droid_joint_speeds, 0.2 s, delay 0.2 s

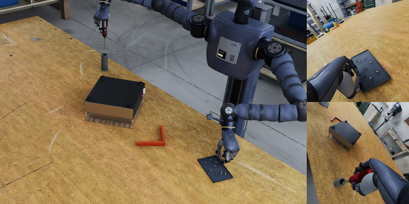R joints 70 100 -56 64 116 -89 -62, 340 -687 257, -6 -5 -100, 86 50 -7, 22, tips 15 27 124, 25 63 125, 6 64 125, -10 43 57, -22 42 51. L joints 57 53 -79 112 27 -91 128, 537 285 15, 24 -13 -96, -47 -88 0, 2, tips 17 -34 106, 18 -60 108, 6 -43 74, -10 -40 66, -21 -39 60. Torso joints 619. Base. Camera 1741 876 1152, -64 -53 -55, -67 74 6

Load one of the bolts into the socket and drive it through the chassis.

[0.00, 0.00, 0.00, 0.01, 0.00, 0.00, 0.00, 0.93, 0.000, 0.000, 0.000, 0.000, 0.000, 0.000, 0.000, 0.000, 0.000, 0.000, 0.000, 0.000, 0.000, 0.000, 0.000, -0.04, -0.02, -0.01, -0.06, -0.06, 0.11, 0.00, 0.98, 0.000, 0.000, 0.000, 0.000, 0.000, 0.000, 0.000, 0.000, 0.000, 0.000, 0.000, 0.000, 0.000, 0.000, 0.000, 0.000, 0.000, 0.000, 0.00]
